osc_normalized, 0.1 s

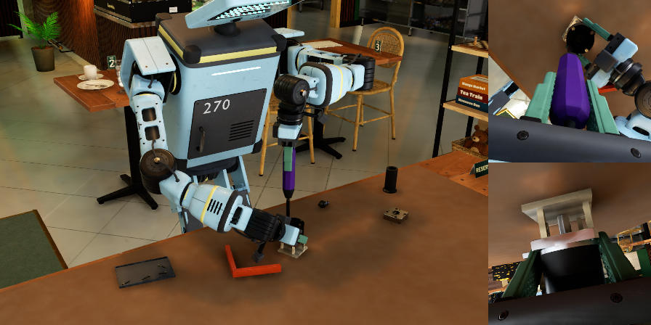R 481 -18 47, -34 75 -57, -91 -41 0, 60. L 453 -18 264, 0 0 -100, 71 -71 0, 32. Camera 1559 -826 870, -78 47 -40, 52 86 -1

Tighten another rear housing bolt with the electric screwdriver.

[0.000, 0.000, 0.000, 0.000, 0.000, 0.000, 0.02, 0.004, 0.001, -0.005, 0.000, 0.000, 0.000, 0.52]
